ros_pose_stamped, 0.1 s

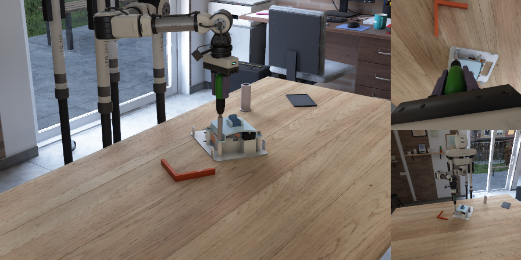R 691 -197 226, 0 1 -100, -99 17 0, 34. Base. Camera 1661 -1575 779, -57 73 -37, 79 61 0
pose: {position: {x: 0.6906, y: -0.1970, z: 0.2262}, orientation: {x: -0.643, y: 0.766, z: 0.004, w: 0.003}}
gripper: {position: 0.0342}
base: {forward: 0.0000, left: 0.0000, turn_left: 0.000}

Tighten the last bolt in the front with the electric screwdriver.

pose: {position: {x: 0.6903, y: -0.1974, z: 0.2450}, orientation: {x: -0.643, y: 0.766, z: 0.001, w: 0.004}}
gripper: {position: 0.0245}
base: {forward: 0.0000, left: 0.0002, turn_left: 0.000}
